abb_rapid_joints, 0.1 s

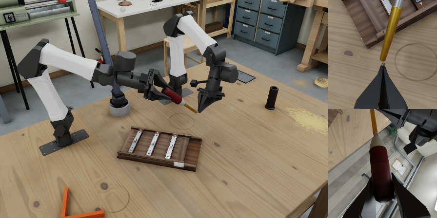R joints 54 -12 126 -11 98 38, 321 63 233, 69 70 -21, -49 66 57, 35. L joints -4 -6 122 55 66 86, 336 212 102, 17 -39 -90, -98 -1 -18, 2. Camera 1027 -464 782, -67 47 -58, 59 81 -2
T_ROB_R: MoveAbsJ [54.0,-11.9,125.5,-11.3,98.4,37.6], vmax, fine, tool0;
T_ROB_R: g_MoveTo 34.8;
T_ROB_L: MoveAbsJ [-4.4,-6.0,122.4,54.6,66.3,86.1], vmax, fine, tool0;
T_ROB_L: g_MoveTo 2.0;

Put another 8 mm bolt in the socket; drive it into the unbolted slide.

T_ROB_R: g_MoveTo 29.9;
T_ROB_L: MoveAbsJ [-4.2,-6.0,122.4,54.6,66.3,86.4], vmax, fine, tool0;
T_ROB_L: g_MoveTo 0.0;
